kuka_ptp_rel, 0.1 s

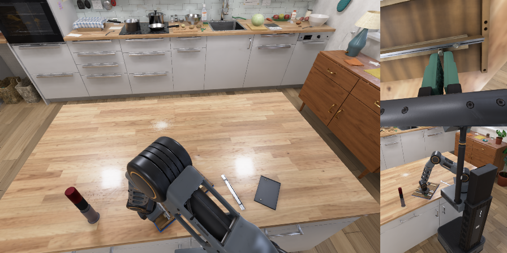R joints -49 52 108 -33 26 132, 359 278 35, 15 -20 -97, -80 -61 0, 6. Torso joints 555. Base. Camera 23 161 829, 73 -5 -68, -7 -100 0

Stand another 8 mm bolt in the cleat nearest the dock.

PTP_REL {A1 -0.08, A2 0.16, A3 -0.07, A4 -0.07, A5 -0.06, A6 0.16}
GRIP(0.0)
